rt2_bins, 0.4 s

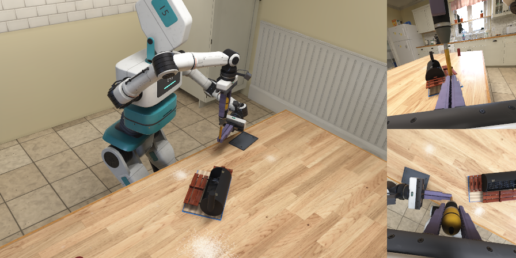R 435 -1 274, 0 -1 -100, 0 -100 1, 36. L 432 9 116, 0 -99 -13, -100 0 1, 3. Base. Camera 935 -1310 1094, -37 75 -55, 88 48 6

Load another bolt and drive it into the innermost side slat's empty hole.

0 129 128 128 128 128 128 203 129 127 127 103 126 128 220 128 128 128
